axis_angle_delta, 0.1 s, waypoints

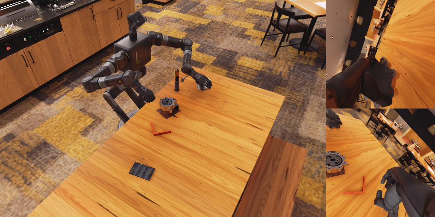R 430 -404 302, 0 0 -100, 94 34 0, 11, tips 17 29 106, 17 65 108, 6 44 74, -10 40 66, -21 39 60. L 575 201 99, 32 41 -86, -94 25 -23, 96, tips 16 7 123, 21 -122 112, 4 -108 125, -12 -114 117, -28 -110 98. Base. Camera 1218 -1384 1383, -41 61 -67, 84 55 -2

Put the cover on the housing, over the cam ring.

right position: 0.0 0.0 0.0; rotation: 0.78 0.59 0.21 0.7; gripper: 1.1; thumb: 0.0 -0.1 0.0; index: 0.0 0.1 -0.1; middle: 0.0 0.0 0.0; ring: 0.0 0.0 0.0; little: 0.0 0.0 0.0
left position: -1.2 -2.8 3.8; rotation: 0.01 0.32 -0.95 7.9; gripper: 9.2; thumb: -0.6 -2.7 0.2; index: 0.1 0.6 0.3; middle: 0.1 1.4 0.2; ring: -0.1 0.7 0.2; little: 0.1 0.0 0.0
base: 0.0 0.0 0.0
